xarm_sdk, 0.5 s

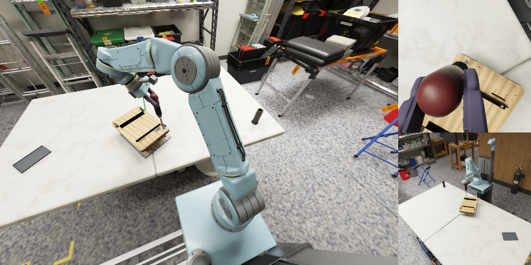R 516 189 310, -18 -46 -87, -94 35 1, 34. Base. Camera 11 159 683, 59 -21 -78, -34 -94 0
arm.set_servo_cartesian([516.2, 189.2, 309.7, 179.3, -29.8, -110.0])
arm.set_gripper_position(406)
base.move(0.0, 0.0, 0.0)

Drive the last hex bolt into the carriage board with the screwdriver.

arm.set_servo_cartesian([514.9, 181.1, 305.8, 179.5, -30.0, -72.8])
arm.set_gripper_position(305)
base.move(-0.1, 0.1, 0.0)
